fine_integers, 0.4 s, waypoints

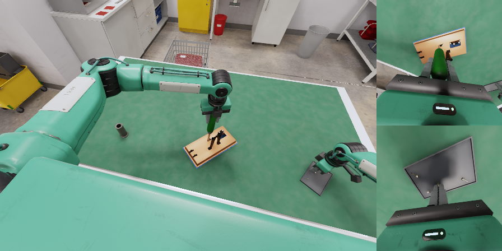R 525 -528 15, 0 0 -100, -69 72 0, 2. L 558 9 218, 3 1 -100, 34 -94 0, 33. Base. Camera 126 15 773, 56 14 -82, 23 -97 0
52506,-52806,1504,-11733,29099,53,168,55757,878,21817,-30913,-5439,-432,3319,0,0,0

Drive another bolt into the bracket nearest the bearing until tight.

52558,-52823,1366,-11886,29105,24,0,55730,885,21491,-31001,-5460,-459,2350,-1,29,4
